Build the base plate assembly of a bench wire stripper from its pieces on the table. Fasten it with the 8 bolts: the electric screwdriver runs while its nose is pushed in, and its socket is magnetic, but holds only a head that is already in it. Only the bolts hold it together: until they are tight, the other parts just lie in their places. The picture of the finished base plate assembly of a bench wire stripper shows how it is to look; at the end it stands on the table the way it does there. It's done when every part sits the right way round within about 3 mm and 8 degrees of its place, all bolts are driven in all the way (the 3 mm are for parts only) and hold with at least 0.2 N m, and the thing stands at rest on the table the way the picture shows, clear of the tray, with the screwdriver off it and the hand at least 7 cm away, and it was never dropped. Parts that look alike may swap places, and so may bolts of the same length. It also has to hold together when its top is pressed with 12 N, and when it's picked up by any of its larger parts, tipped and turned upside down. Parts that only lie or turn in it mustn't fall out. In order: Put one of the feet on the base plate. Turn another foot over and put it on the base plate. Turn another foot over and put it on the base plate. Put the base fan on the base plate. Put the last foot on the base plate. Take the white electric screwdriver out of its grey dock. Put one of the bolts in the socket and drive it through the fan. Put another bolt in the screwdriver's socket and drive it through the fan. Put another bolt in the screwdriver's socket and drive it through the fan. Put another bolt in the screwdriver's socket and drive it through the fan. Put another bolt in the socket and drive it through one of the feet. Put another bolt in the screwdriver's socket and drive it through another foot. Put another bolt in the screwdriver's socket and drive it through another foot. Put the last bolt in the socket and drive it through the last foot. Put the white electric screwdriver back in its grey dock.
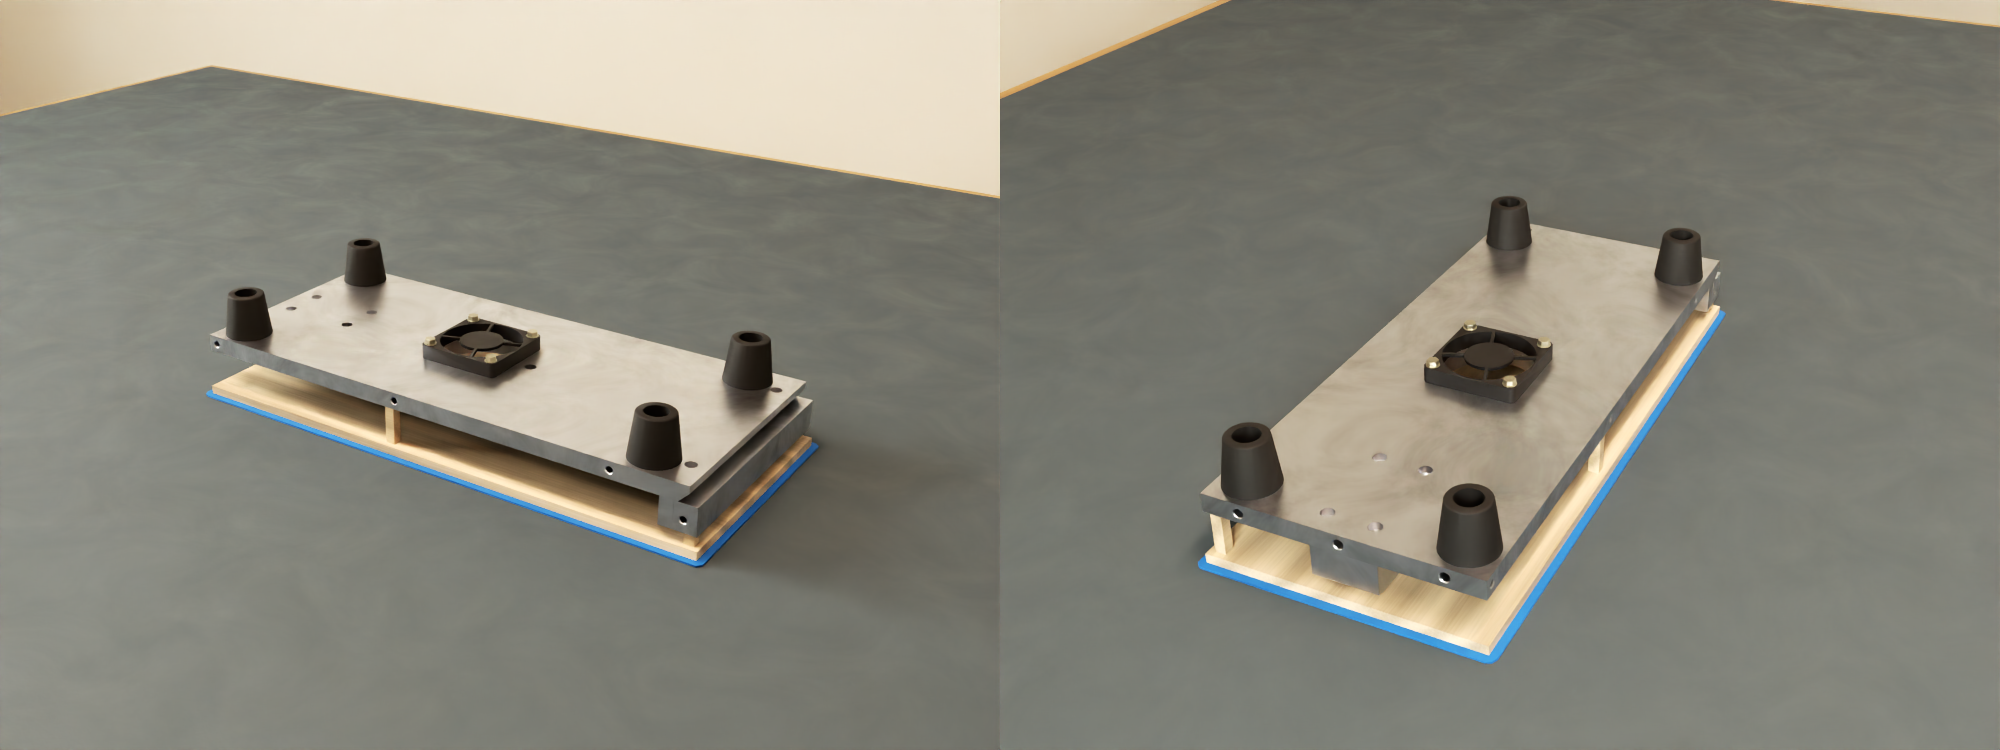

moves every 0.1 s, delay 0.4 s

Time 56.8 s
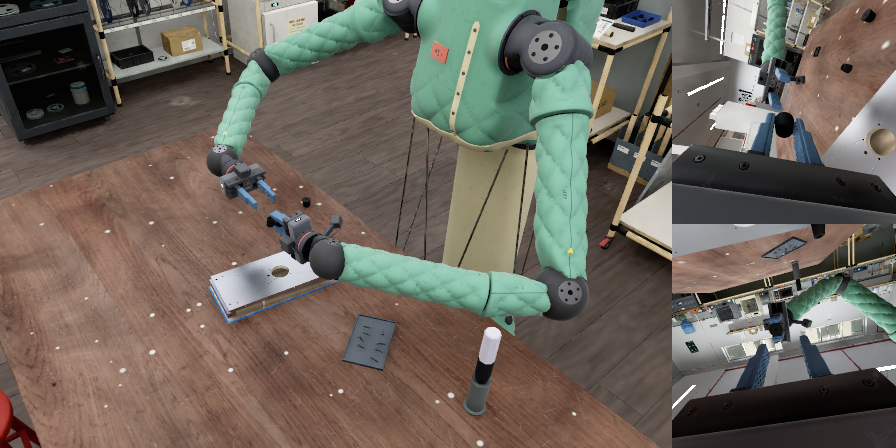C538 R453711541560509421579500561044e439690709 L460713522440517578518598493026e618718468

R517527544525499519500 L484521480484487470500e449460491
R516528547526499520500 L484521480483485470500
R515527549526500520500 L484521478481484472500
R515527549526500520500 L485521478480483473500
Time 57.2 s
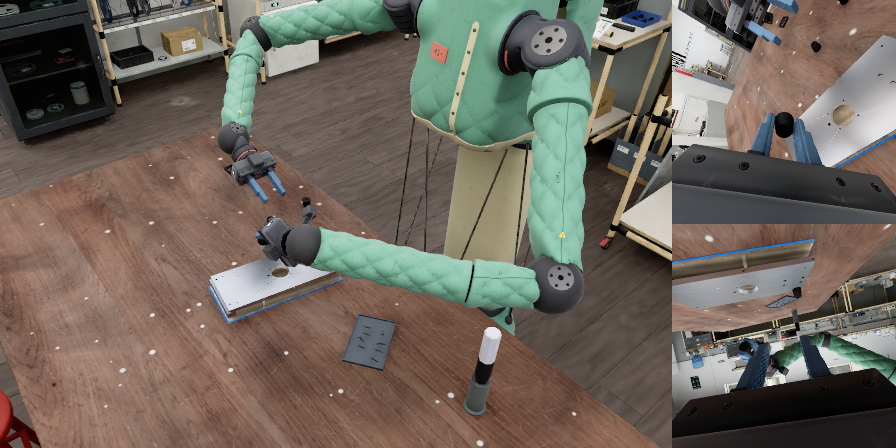C538 R458721558554545429579500561044e435667721 L452723515449556566560578480026e605697455

R515525548526499519500 L486519479480482476500
R516524546526499519500 L487518480480483479500e444479518
R515522541523500518500 L491516484482486484500
R513521537521500516500e491508479 L494513489486489488500
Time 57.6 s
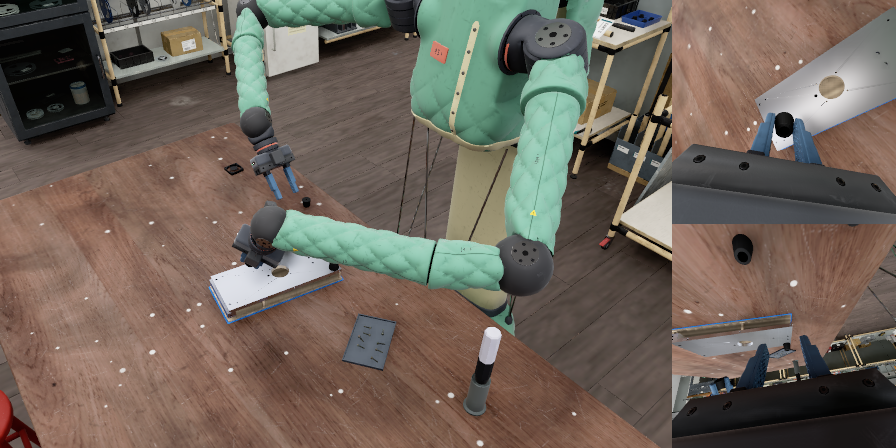C538 R465734578537579452579500561044e433652726 L444733505470587539590540482026e584681453

R510521529516500512500 L498510494492494493500
R508519518511500508500 L500506498497498497500
R506515510507500504500 L501503500499499499500
R504510503
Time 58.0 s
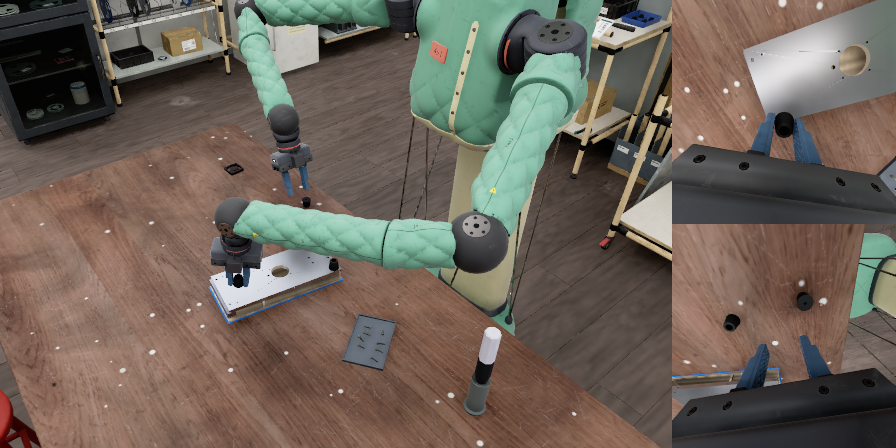C538 R470745598512598483579500561044e432652723 L438742496493599508600507499026e564672458

R502505500
hold
hold
hold
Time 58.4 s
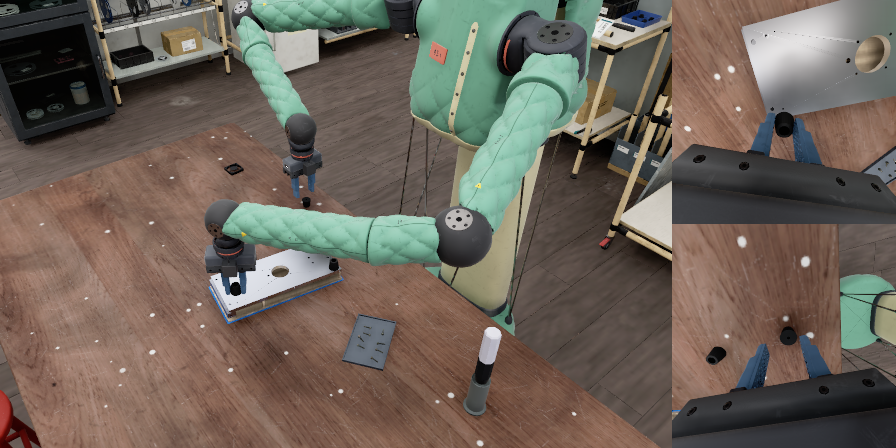C538 R473753607500600500579500561044e430656718 L437745495500600500600500505026e559671461

hold
hold
hold
hold
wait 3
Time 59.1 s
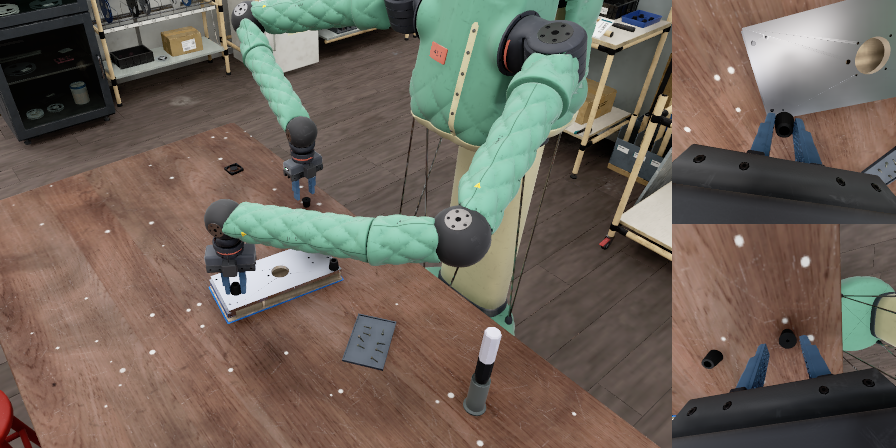C538 R473755607500600501579500561044e430657717 L437745495500600500600500505026e558672461

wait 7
L501501499
L501505499
L500510500
L500512500
L500513499
L500511499
L501509499
L502505499
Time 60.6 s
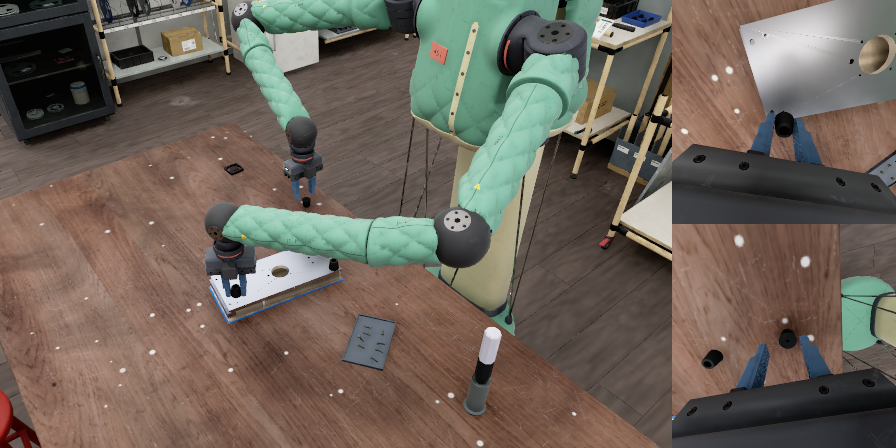C538 R473755607500600501579500561044e430657717 L437748495500600500600500505026e558673461

L502503499e494501505
L501501500
L501500500
hold
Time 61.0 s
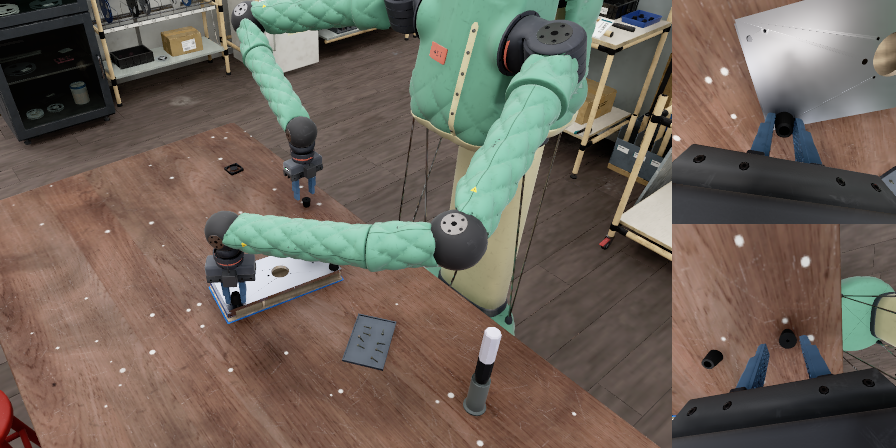C538 R473755607500600501579500561044e430657717 L437753494500600500600500505026e558676463

hold
hold
hold
hold
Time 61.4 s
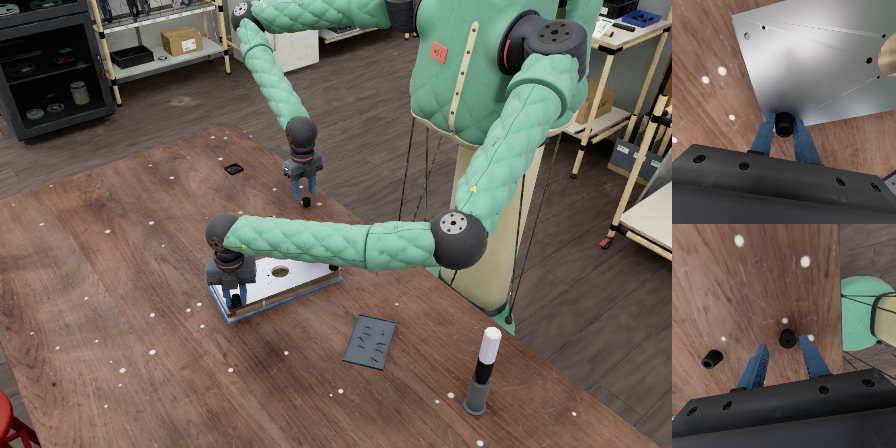C538 R473755607500600501579500561044e430657717 L437755494500600500600500505026e558675463

hold
L502500500500500500515
L502500500500500500514
hold
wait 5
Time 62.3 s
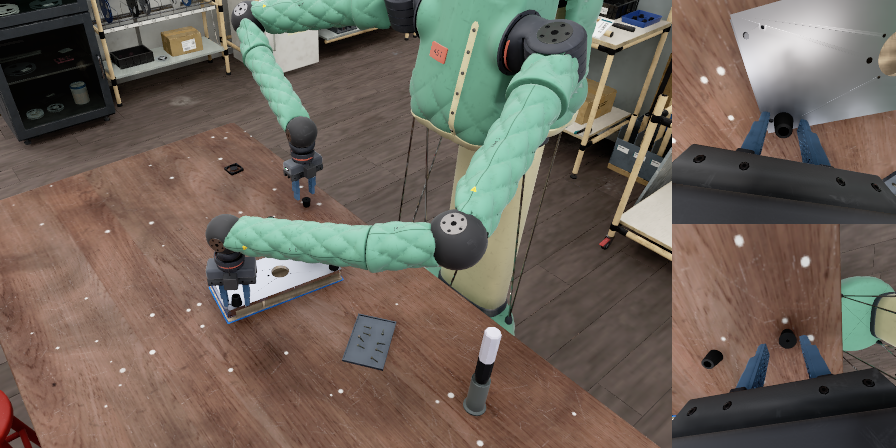C538 R473755607500600501579500561044e430657717 L437755494500600500600500505040e558676463

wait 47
R502499500 L501498500
R503501501 L501496500500500501500
R505505501500499501500 L501492500
R506510502 L501486500
R505514502500500500500 L501481499
R503513501 L501478499
R503508500 L502477499
R502503500 L501481500
R501500500 L501487501
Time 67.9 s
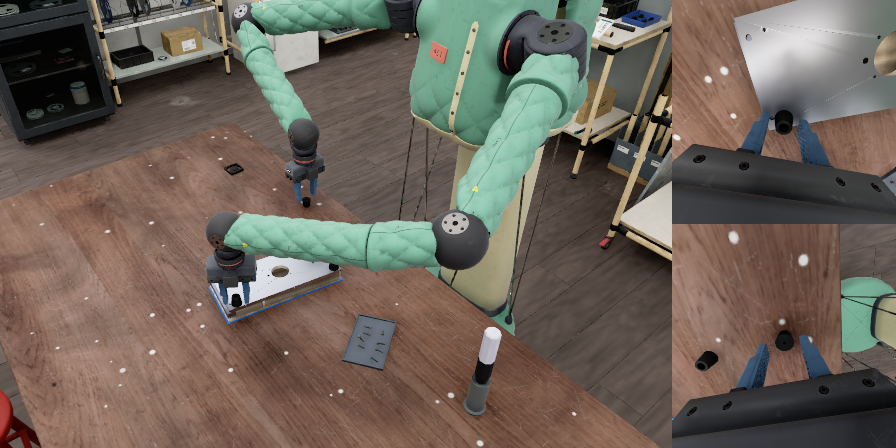C538 R475757607499600501579500562044e430658717 L437752494500600500600500505040e558675462

L501493501
L501497500
hold
R501499500500500500495
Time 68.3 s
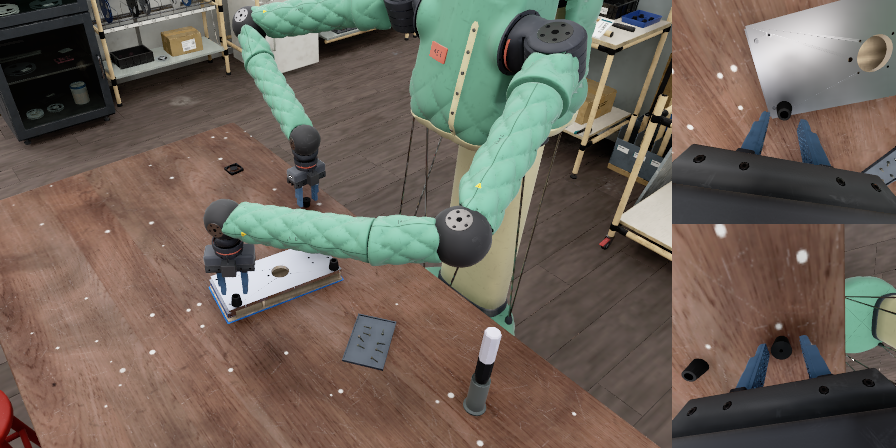C538 R475762608500600501579500561044e431660716 L437744494499600500600501505040e559671461

hold
hold
R501498500500500500495
hold
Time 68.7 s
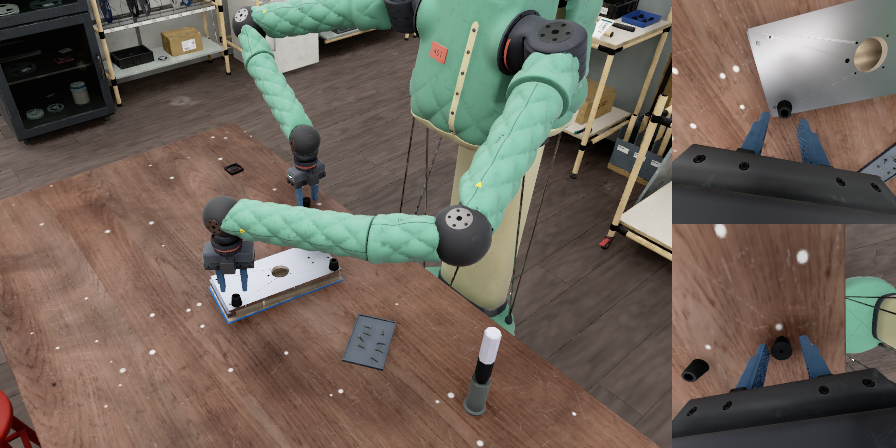C538 R475762608500600501579500561044e431660716 L437743494500600500600500505040e558671461

R501499500500500501495
hold
R502499500500500500495
hold
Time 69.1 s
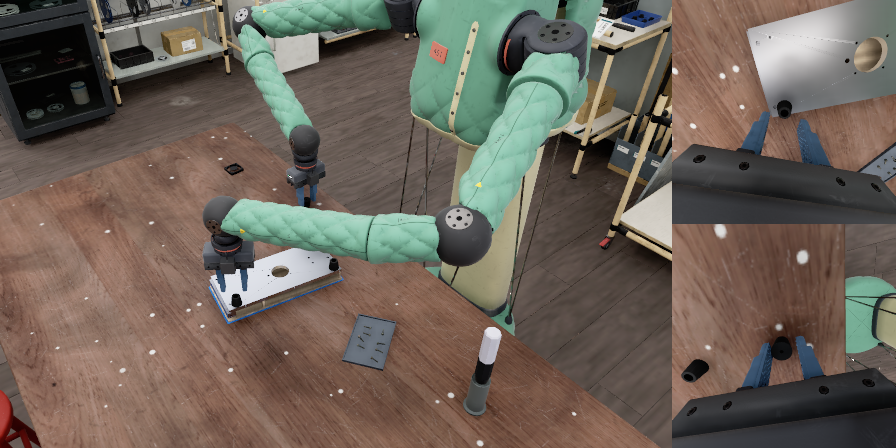C538 R475762608500600501579499561034e431660716 L437743494500600500600500505040e558671461

R501499500500500500495
hold
R501498500500500500495
hold
